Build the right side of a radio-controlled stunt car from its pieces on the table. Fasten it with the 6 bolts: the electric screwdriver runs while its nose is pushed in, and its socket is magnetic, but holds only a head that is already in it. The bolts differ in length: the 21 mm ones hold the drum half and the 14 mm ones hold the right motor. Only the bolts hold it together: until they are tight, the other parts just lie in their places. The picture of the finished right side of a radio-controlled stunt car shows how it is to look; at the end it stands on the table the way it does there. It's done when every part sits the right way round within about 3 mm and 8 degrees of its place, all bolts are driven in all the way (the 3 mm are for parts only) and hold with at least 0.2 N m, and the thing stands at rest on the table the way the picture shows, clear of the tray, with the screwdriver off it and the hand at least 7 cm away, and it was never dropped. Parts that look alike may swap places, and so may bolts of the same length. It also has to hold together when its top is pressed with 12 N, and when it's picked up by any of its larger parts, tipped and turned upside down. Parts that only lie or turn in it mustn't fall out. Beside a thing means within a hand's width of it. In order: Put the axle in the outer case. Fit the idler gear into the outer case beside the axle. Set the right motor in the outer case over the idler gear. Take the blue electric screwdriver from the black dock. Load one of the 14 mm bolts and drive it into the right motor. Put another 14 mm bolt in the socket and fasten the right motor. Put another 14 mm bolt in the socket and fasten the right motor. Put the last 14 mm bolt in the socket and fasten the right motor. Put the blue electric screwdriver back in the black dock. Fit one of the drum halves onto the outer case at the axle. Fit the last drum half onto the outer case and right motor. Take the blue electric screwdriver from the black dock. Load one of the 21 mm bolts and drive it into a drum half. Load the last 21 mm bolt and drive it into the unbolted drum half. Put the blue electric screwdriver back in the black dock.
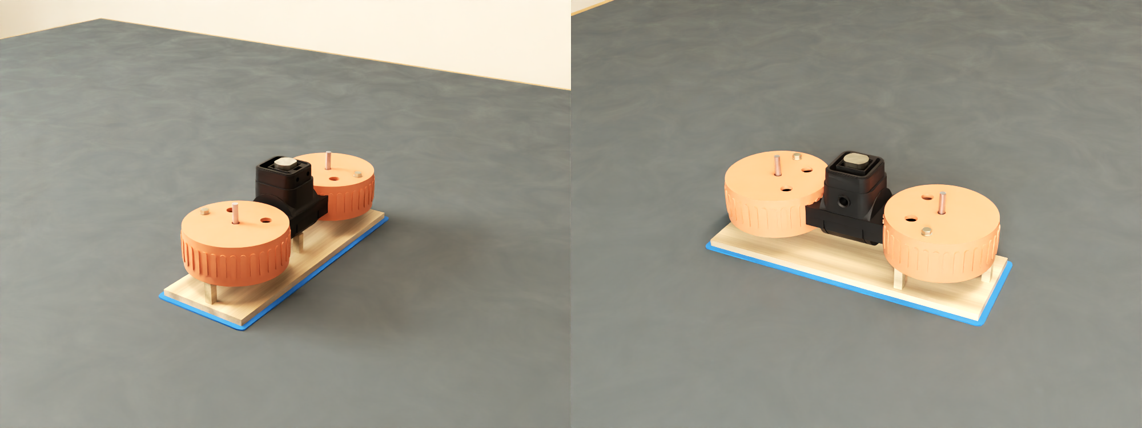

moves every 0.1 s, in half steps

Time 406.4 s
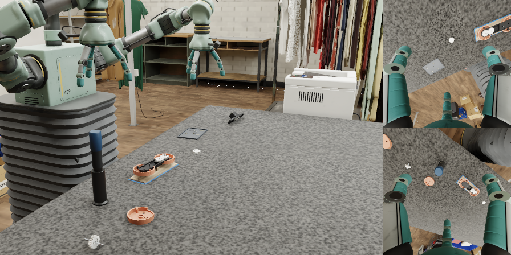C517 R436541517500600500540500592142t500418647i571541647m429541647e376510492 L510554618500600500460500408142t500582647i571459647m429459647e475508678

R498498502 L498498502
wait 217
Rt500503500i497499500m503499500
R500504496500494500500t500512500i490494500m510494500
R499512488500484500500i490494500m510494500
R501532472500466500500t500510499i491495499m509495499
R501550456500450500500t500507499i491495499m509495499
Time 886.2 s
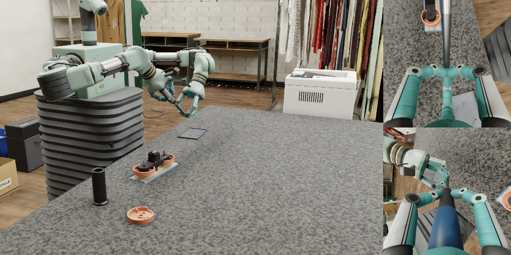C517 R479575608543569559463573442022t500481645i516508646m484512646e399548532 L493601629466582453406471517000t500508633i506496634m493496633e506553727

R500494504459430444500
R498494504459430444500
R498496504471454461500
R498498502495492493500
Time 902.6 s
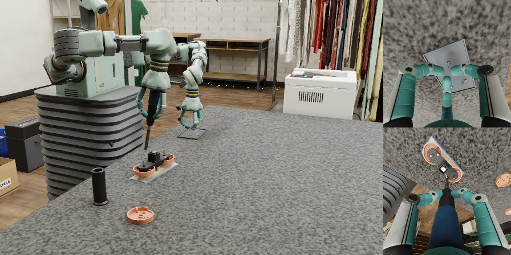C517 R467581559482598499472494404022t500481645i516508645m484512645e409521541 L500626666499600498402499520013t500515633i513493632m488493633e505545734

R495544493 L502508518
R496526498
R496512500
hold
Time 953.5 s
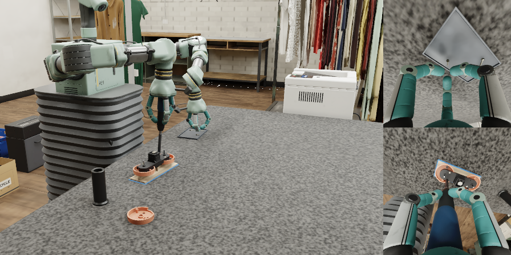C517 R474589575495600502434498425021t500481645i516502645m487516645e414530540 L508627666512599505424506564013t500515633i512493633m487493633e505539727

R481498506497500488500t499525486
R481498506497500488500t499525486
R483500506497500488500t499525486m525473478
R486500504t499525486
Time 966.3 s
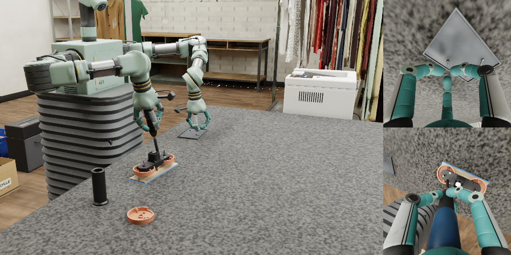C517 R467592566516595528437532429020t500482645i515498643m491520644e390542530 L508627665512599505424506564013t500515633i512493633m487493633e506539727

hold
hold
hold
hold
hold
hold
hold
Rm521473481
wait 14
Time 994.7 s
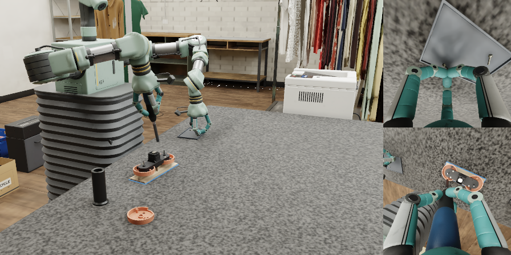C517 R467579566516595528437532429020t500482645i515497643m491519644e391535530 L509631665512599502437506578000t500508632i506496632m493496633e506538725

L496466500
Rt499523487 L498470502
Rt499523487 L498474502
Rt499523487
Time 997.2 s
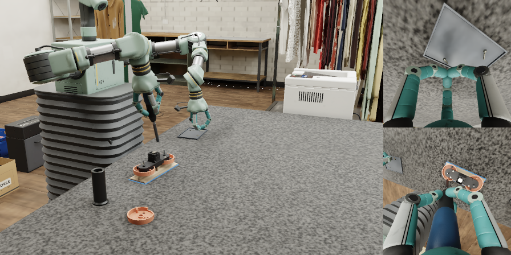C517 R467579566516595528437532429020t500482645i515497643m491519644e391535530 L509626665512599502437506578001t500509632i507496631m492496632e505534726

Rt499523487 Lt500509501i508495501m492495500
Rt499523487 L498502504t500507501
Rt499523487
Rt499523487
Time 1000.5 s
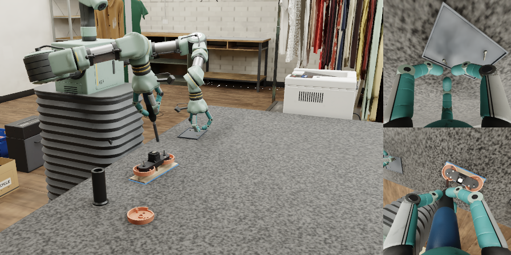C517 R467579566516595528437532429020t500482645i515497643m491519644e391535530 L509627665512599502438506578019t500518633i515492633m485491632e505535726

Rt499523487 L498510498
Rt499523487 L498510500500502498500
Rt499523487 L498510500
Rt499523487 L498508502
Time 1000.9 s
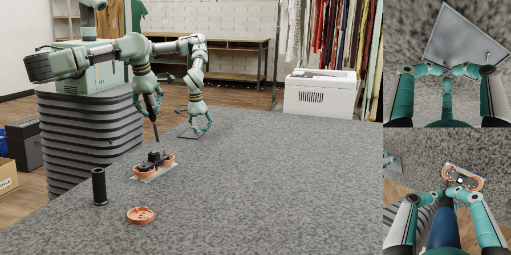C517 R467579566516595528437532429020t500482645i515497643m491519644e391535530 L509629665512599503438506579019t500518633i515492633m485491632e505536725

Rt499523487 L498508502
Rt499523487 L498508502
Rt499523487 L500510502
Rt499523487 L500510500
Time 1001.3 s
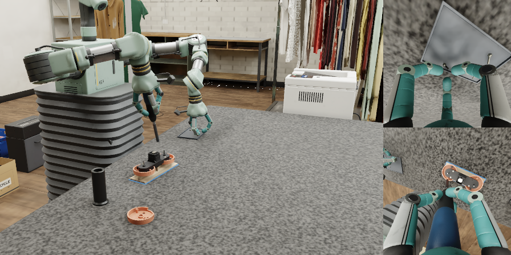C517 R467579566516595528437532429020t500482645i515497643m491519644e391535530 L509631665513599503439506579019t500518633i515492633m485491632e506537724

Rt499523487 L500510502
Rt499523487 L498508502
Rt499523487 L498506502
Rt499523487 L498504502
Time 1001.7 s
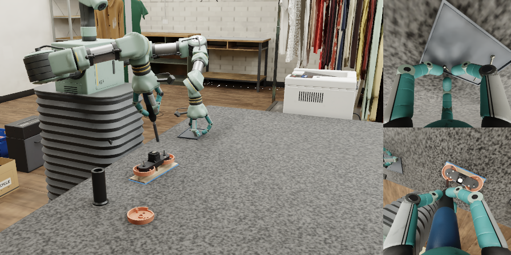C517 R467579566516595528437532429020t500482645i515497643m491519644e391535530 L509633664513599502439506579019t500518633i515492633m485491632e506538724

Rt499523487 L498504502
Rt499523487 L498504502
Rt499523487 L498504502
Rt499523487 L498498502i501499501
Rt499523487
Rt499523487 Li501499502
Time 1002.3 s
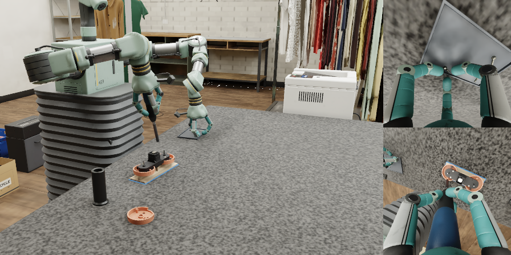C517 R467579566516595528437532429020t500482645i515497643m491519644e391535530 L509633664513599502439506579018t500518633i515492632m485491632e506539724

Rt499523487
Rt499523487 Li501499502
Rt499523487
Rt499523487 Lt500499500
Rt499523487 Lt500495500i496502501m504502501
Rt499523487 Lt500495500i496502500m504502500
Rt499523487 Lt500495500i496503500m504502500
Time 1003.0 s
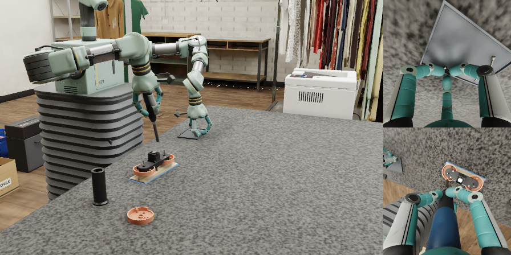C517 R467579566516595528437532429020t500482645i515497643m491519644e391535530 L509633664513599502439506579011t500513633i511493633m488493633e506539724

Rt499523487 L498498504t500495500i496503500m505503500
Rt499523487 Lt500495500i496503500
Rt499523487 Lt500495500i496502500m504503500
Rt499523487 Lt500495500i496502500m505503500
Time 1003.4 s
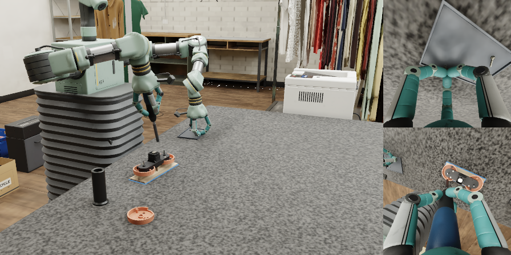C517 R467579566516595528437532429020t500482645i515497643m491519644e391535530 L509633664513599502439506579001t500508633i507496632m492495633e506539724

Rt499523487 Lt500499499i500501500m503502499
Rt499523487 L500500502t500498498i498502498m503502497
Rt499523487 Lt500495496i494504496m506503495
Rt499523487 Lm506503496
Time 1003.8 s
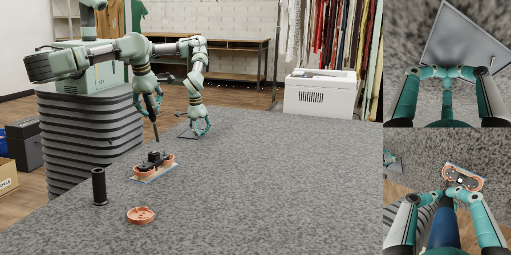C517 R467579566516595528437532429020t500482645i515497643m491519644e391535530 L509633664513599502439506579000t500507633i506496632m493496633e506539724

Rt499523487 L498498502i495503497
Rt499523487
Rt499523487
Rt499523487
Rt499523487
Rt499523487
Rt499523487
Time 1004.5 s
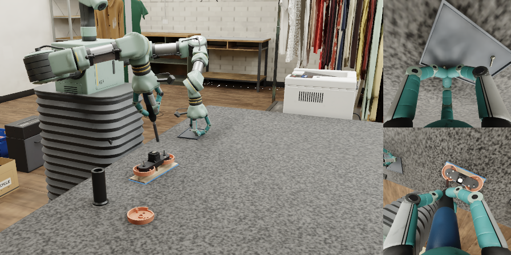C517 R467579566516595528437532429020t500482645i515497643m491519644e391535530 L509633664513599502439506579000t500507633i506496632m493496633e506539724

Rt499523487m521471479
Rt499523487
Rt499523487 Le499494490
Rt499523487
Rt499523487
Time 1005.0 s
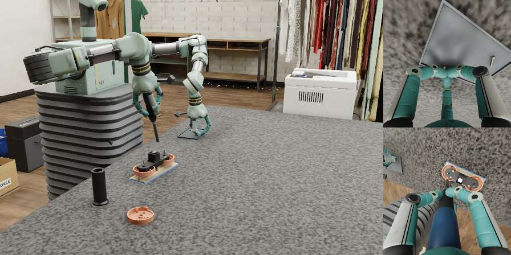C517 R467579566516595528437532429020t500482645i515497643m491519644e391536530 L509633665513599502439506579000t500507633i506496632m493496633e506538723

Rt499523487 L498492502
Rt499523487 L498486502
Rt499523487 L500476502
Rt499523487 L500470502
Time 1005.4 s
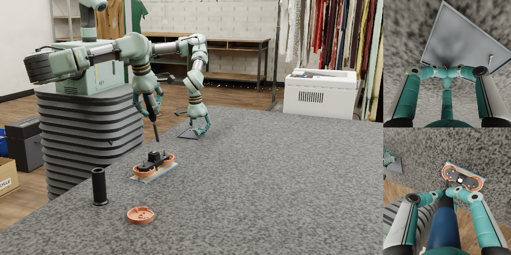C517 R467579566516595528437532429020t500482645i515497643m491519644e391536530 L509631665513599503439506579000t500507633i506496632m493496633e505536724

Rt499523487 L500466502
Rt499523487 L500470502
Rt499523487 L500476502
Rt499523487
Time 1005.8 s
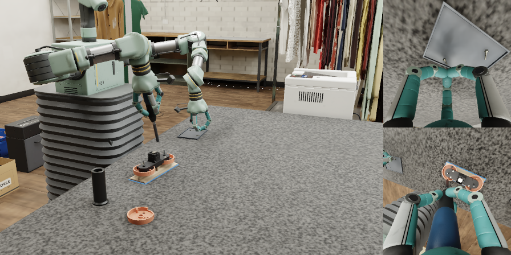C517 R467579566516595528437532429020t500482645i515497643m491519644e391536530 L510627665513599502439506579000t500507633i506496632m493496633e505533724

Rt499523487
Rt499523487 L498494502
Rt499523487 L498496502
Rt499523487m521470479
Rt499523487
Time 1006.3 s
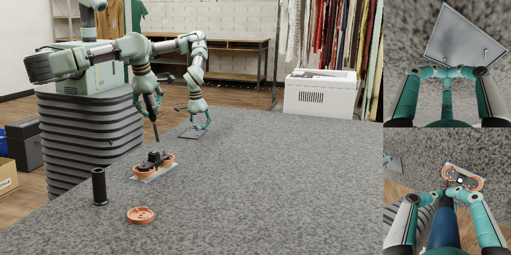C517 R467579566516595528437532429020t500482645i515497643m491519644e391536530 L510626664513599502439506579000t500507633i506496632m493496633e505533725

Rt499523487
Rt499524487
Rt499524487
Rt499523487
Rt499523487
Rt499524486
Rt499524487
Rt499524487
Rt499523487
Rt499524486
Rt499524486
Rt499524486
Rt499524486 L496496502500496500500
Rt499524487 L496496502500492500500t500496497
Rt499524487 L494496503500486500500t500499498i499501498m502501497
Rt499524486 L496498502498482500500t500504499i504498500m497499499
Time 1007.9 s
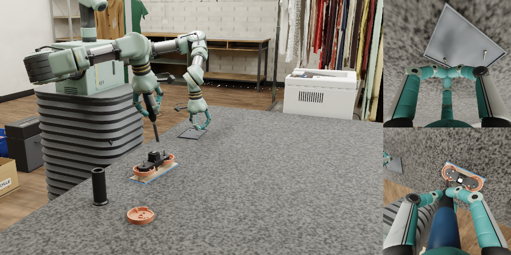C517 R467579566516595528437532429020t500482645i515497643m491519644e391536530 L509626665513599503435506576000t500508633i506496632m493496633e505533724

Rt499524486 L496500502498480502500t500507500i506497501m495497500
Rt499524486 L496502504498484502500m495497500
Rt499524486 L496500504500488500500
Rt499524486 L496500504500494500500i502499500
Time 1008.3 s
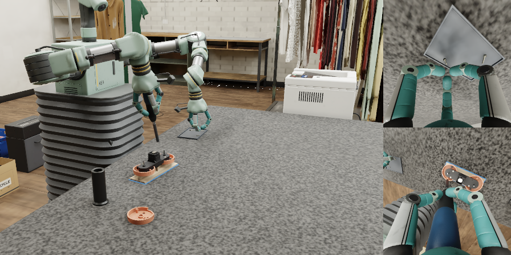C517 R467579566516595528437532429020t500482645i515497643m491519644e391536530 L509627665512599503429506570011t500514633i511493633m488493632e505534725

Rt499524486
Rt499524486 L498498502
Rt499524486
Rt499524487i475495485
Rt499524487
Rt499524486
Rt499524486
Rt499524486
Rt499524486
Rt499524486
Rt499524486
Rt499524486
Rt499524486
Rt499524486
Rt499524486
Rt499524486
Rt499524486
Rt499524486
Rt499524486
Rt499524486
Rt499524486
Rt499524486
Rt499524486
Rt499524486
Rt499524486
Rt499524486
Rt499524486
Rt499524486
Rt499524486
Rt499524486 L500502500500504500500
Rt499524486 L500506498500510500500
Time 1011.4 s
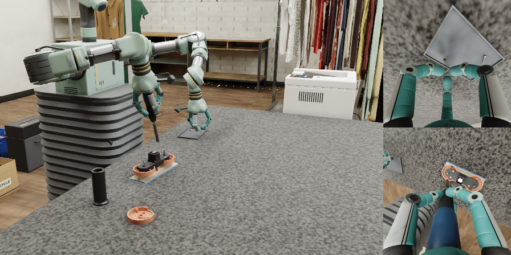C517 R467579566516595528437532429020t500482645i515497643m491519644e391536530 L509627665512599504429506570012t500514633i512493633m488493632e505534724

Rt499524486 L500510498500516500500
Rt499524486 L502510500500518498500
Rt499524486 L500510500
Rt499524486 L500510500
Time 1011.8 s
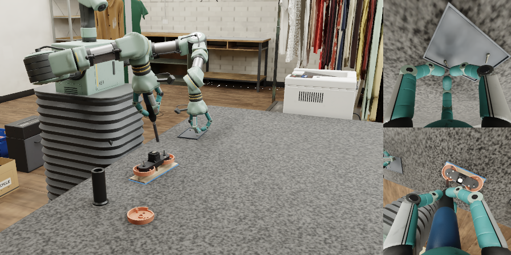C517 R467579566516595528437532429020t500482645i515497643m491519644e391536530 L509629664512599503435506576012t500514633i512493633m488493632e505535724

Rt499524486 L498510500
Rt499524486 L498510500
Rt499524486 L498510500
Rt499524486 L498512500
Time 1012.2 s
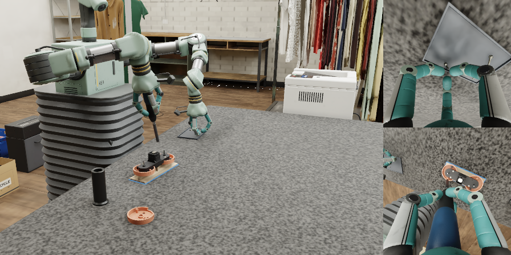C517 R467579566516595528437532429020t500482645i515497643m491519644e391536530 L509631664513599503436506576012t500514633i512493633m488493632e505536723

Rt499524486 L498512500
Rt499524486 L498512502
Rt499524486 L498508502
Rt499524486 L498506502
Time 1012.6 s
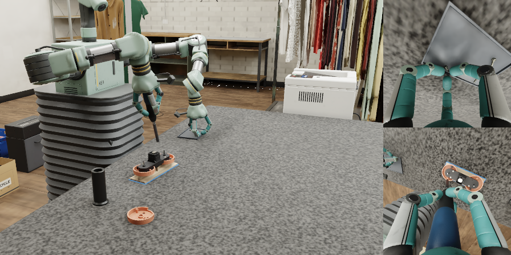C517 R467579566516595528437532429020t500482645i515497643m491519644e391536530 L509633664513599503435506576012t500514633i512493633m488493632e506537723

Rt499524486 L498504502
Rt499524486
Rt499524486 L498504504
Rt499524486 L498498502
Rt499524486
Rt499524486 Li502499502
Rt499524486
Rt499524486
Rt499524486
Rt499524486
Rt499524486 L500498504t500495500i497502501m504502500
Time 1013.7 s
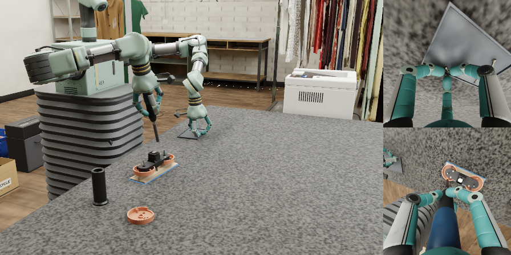C517 R467579566516595528437532429020t500482645i515497643m491519644e391536530 L509633664513599503435506576012t500514633i512493632m488493632e506538722

Rt499524486
Rt499524486 Lt500495500i496503500m504502500
Rt499524486 Lt500495500i496503500m504503500
Rt499524486 Lt500495500i496503500m504503500
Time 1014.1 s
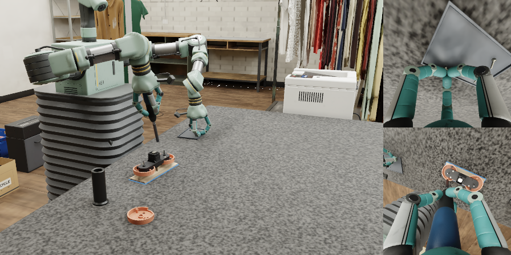C517 R467579566516595528437532429020t500482645i515497643m491519644e391536530 L509633664513599503436506576002t500509633i508495633m492495633e506538723

Rt499524486 Lt500500499i501500500m504503500
Rt499524486 Lt500498498i499501499m502501499
Rt499524486 Lt500496496i497503497m504502496
Rt499524486 Lt500494497i494503497m505502496
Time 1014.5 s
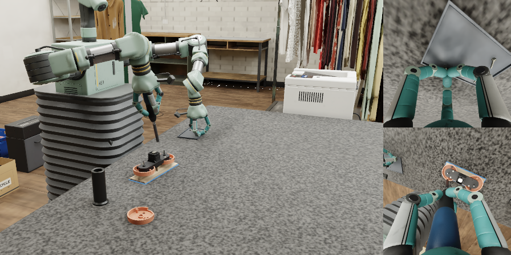C517 R467579566516595528437532429020t500482645i515497643m491519644e391536530 L509633664513599503435506576000t500508633i507496632m493496633e506538723

Rt499524486 Li495503497
Rt499524486
Rt499524486i476496485
Rt499524486
Rt499524486
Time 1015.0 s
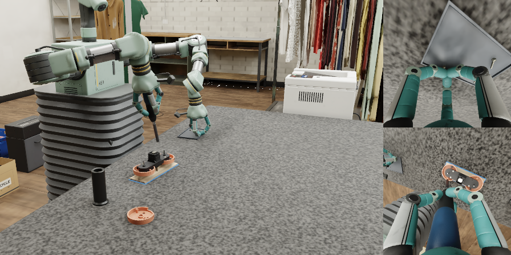C517 R467579566516595528437532429020t500482645i515497643m491519644e391536530 L509633664513599503435506576000t500507633i506496632m494496632e506538723

Rt499524486m520470479
Rt499524486
Rt499524486
Rt499524486
Rt499524486 L498496502
Rt499524486 L498494502
Rt499524486 L498486502
Rt499524486 L500478502
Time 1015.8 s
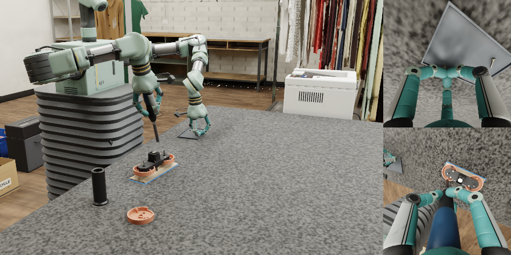C517 R467579566516595528437532429020t500482645i515497643m491519644e391536530 L509632664513599503436506576000t500507633i506496632m494496632e506537723

Rt499524486 L500470502
Rt499524486 L498466502
Rt499524486 L496468502
Rt499524486 L496474502
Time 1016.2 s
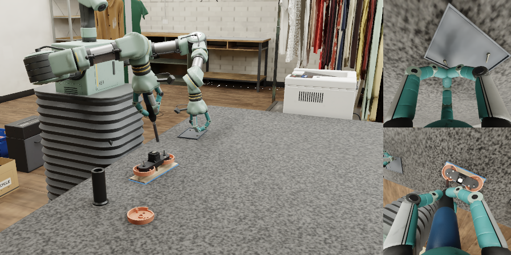C517 R467579566516595528437532429020t500482645i515497643m491519644e391536530 L509628664513599502435506576000t500507633i506496632m494496632e505534724

Rt499524486
Rt499524486
Rt499524486
Rt499524486
Rt499524486
Rt499524486
Rt499524486
Rt499524486
Rt499524486
Rt499524486
Rt499524486
Rt499524486
Rt499524486
Rt499524486
Rt499524486
Rt499524485
Rt499524485
Rt499524486
Rt499524486
Rt499524486
Rt499524486
Rt499524486
Rt499524486
Rt499524486
Rt499524486
Rt499524486
Rt499524486
Rt499524486
Rt499524486
Rt499524486
Rt499524486
Rt499524486
Rt499524486
Rt499524486
Rt499524486
Rt499524486
Rt499524486
Rt499524486
Rt499524486
Rt499524486
Rt499524486
Rt499524486
Rt499524486
Rt499524486
Rt499524486
Rt499524486
Rt499524486
Rt499524486
Rt499524486
Rt499524486
Rt499524486
Rt499524486
Rt499524486
Rt499524486
Rt499524486
Rt499524486
Rt499524486
Rt499524486
Rt499524486
Rt499524486
Rt499524486
Rt499524486
Rt499524486 L498498502498496502500
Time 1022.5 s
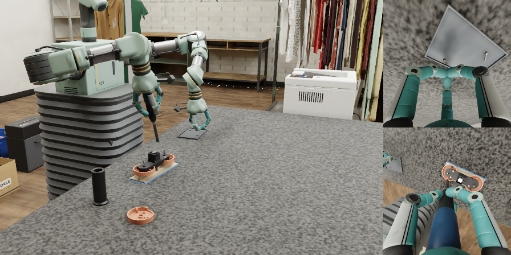C517 R467579566516595528437532429020t500482645i515497643m491519644e391536530 L509626664513599503435506576000t500507633i506496632m494496632e505533724

Rt499524486 L496500502498490502500
Rt499524486 L496502500497480506500
Rt499524486 L494504499495470509500
Rt499524486 L492506497493458511500
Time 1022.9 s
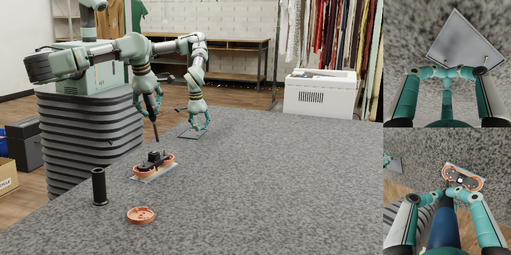C517 R467579566516595528437532429020t500482645i515497643m491519644e391536530 L508627664509600502428505569000t500507633i506496632m494496632e505534724

Rt499524486 L490508497493450513500
Rt499524486 L490508497493448513500
Rt499524486 L490506497495454513500
Rt499524486 L492504497497464508500
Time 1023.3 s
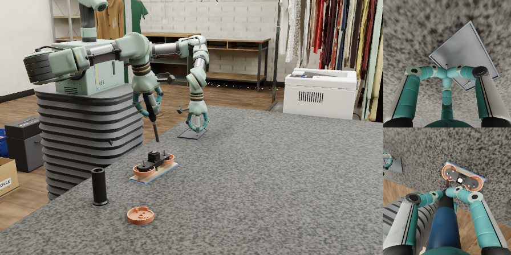C517 R467579566516595528437532429020t500482645i515497643m491519644e391536530 L507629663502600501412502548000t500507633i506496632m494496632e505538726

Rt499524486 L496502498499474506500
Rt499524486
Rt499524486
Rt499524486 L498498502
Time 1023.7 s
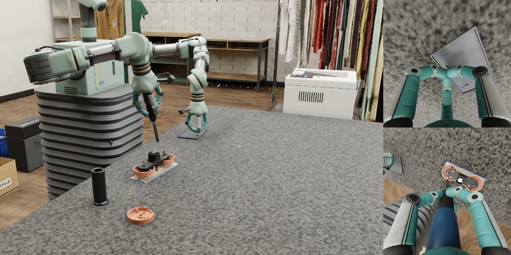C517 R467579566516595528437532429020t500482645i515497643m491519644e391536530 L507629662500600500408500540000t500507633i506496632m494496632e506540726

Rt499524486
Rt499524486
Rt499524486
Rt499524486
Rt499524486
Rt499524486
Rt499524486
Rt499524486
Rt499524486
Rt499524486
Rt499524486 L498500502
Rt499524486 L498502502
Rt499524486 L498506502
Rt499524486 L498508502500498500500
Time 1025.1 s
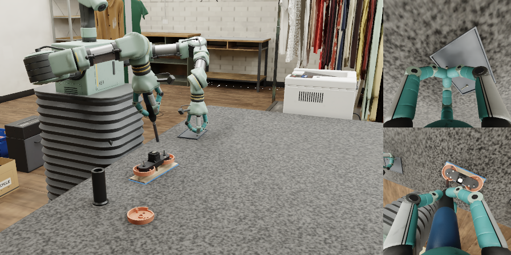C517 R467579566516595528437532429020t500482645i515497643m491519644e391536530 L506629662500600500408500540000t500507633i506496632m494496632e506540726

Rt499524486 L498508502
Rt499524486 L498508502
Rt499524486 L498506502
Rt499524486 L498506502
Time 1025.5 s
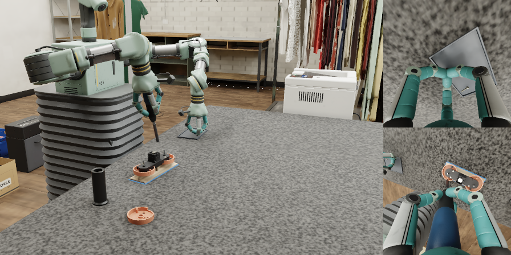C517 R467579566516595528437532429020t500482645i515497643m491519644e391536530 L506631662500600500408500539000t500507633i506496632m494496632e506541726

Rt499524486
Rt499524486 L498502500
Rt499524486 L498502500
Rt499524486
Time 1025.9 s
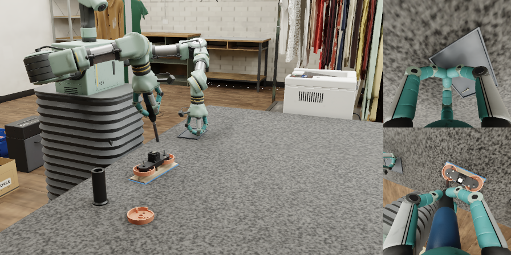C517 R467579566516595528437532429020t500482645i515497643m491519644e391536530 L506632662500600501408500539000t500507633i506496632m494496632e506542725

Rt499524486 L498500502
Rt499524486 L498500504
Rt499524486 L498500504
Rt499524486 L498502502
